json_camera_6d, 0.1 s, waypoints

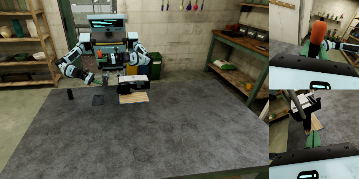R -283 -52 1312, 90 39 18, -8 57 -82, 2. L -274 -230 1205, -98 11 -17, -21 -52 83, 29. Base. Camera 1593, 0 -84 -54
{"right": {"position": [-0.283, -0.052, 1.312], "rotation": [0.419, -0.727, -0.544, -0.082, 0.566, -0.820], "gripper": 0.002}, "left": {"position": [-0.274, -0.230, 1.205], "rotation": [0.001, -0.845, -0.534, -0.206, -0.523, 0.827], "gripper": 0.029}, "base": [0.000, 0.000, 0.000]}

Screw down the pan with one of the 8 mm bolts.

{"right": {"position": [-0.277, -0.088, 1.298], "rotation": [0.261, -0.803, -0.535, -0.056, 0.541, -0.839], "gripper": 0.000}, "left": {"position": [-0.274, -0.230, 1.205], "rotation": [0.003, -0.842, -0.540, -0.213, -0.528, 0.822], "gripper": 0.001}, "base": [0.000, 0.000, 0.000]}
